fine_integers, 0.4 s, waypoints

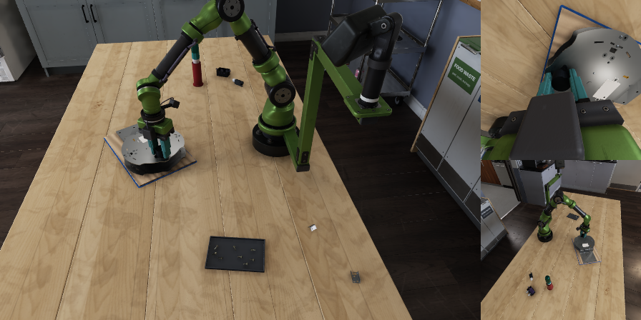R 394 90 74, 0 -1 -100, 85 -52 0, 34. Camera 250 957 765, -9 -75 -65, -99 13 0
39397,8983,7353,27310,15371,-125,3370

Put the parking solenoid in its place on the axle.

39398,8981,6953,27309,15367,-123,2373
